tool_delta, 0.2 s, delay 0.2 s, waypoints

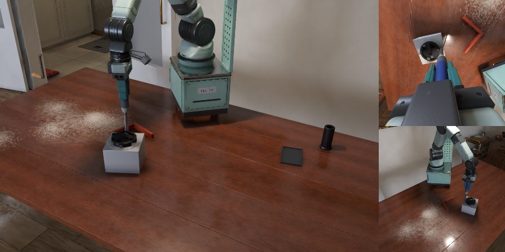R -222 563 1229, 0 100 0, 6 0 100, 29. Camera 820, 0 49 87, 100 -1 0

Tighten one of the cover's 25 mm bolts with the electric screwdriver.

R500501507500500500471
